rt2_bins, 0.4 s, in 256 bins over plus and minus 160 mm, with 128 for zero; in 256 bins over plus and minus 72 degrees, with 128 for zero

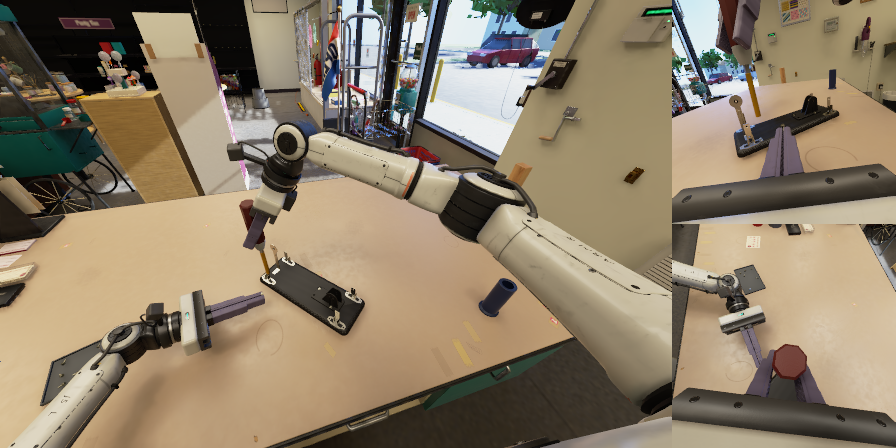R 572 73 213, 12 48 -87, 97 -25 0, 30. L 511 91 56, 28 -94 -19, -96 -28 1, 2. Base. Head -14 40. Camera 153 -21 570, 75 -19 -64, -25 -97 0

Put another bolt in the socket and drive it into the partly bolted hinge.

0 88 141 140 128 128 128 255 128 128 128 128 128 128 255 128 128 128 128 128
